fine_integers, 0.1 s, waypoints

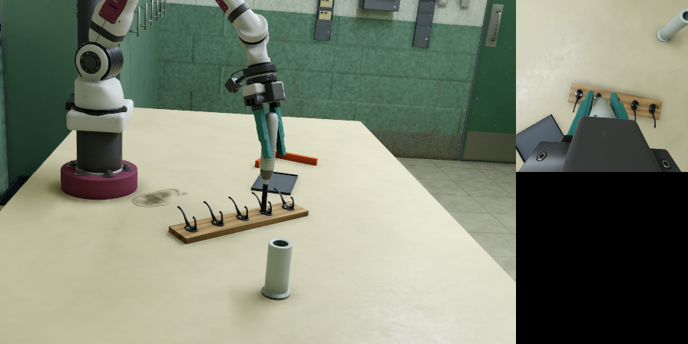R 376 -159 913, 23 -28 -93, -76 -65 0, 30. Camera 238 -1351 1252, 9 95 -31, 99 -7 8
37604,-15938,91346,26718,-12360,4931,2959

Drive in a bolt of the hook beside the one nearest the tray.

37610,-15943,90849,26697,-12295,4848,0
